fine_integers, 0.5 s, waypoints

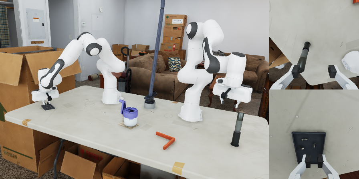R 459 -720 45, 0 0 -100, 90 -43 0, 14. L 368 609 267, 0 -1 -100, -36 -93 0, 60. Camera 1617 576 662, -87 -39 -28, -42 91 4
45894,-72004,4474,26605,16700,19,1386,36753,60867,26702,30824,-5818,72,6020

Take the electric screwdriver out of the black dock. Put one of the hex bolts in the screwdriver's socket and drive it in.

45947,-71986,4548,26602,16703,12,1386,32173,67969,26367,31323,-1892,7,6020
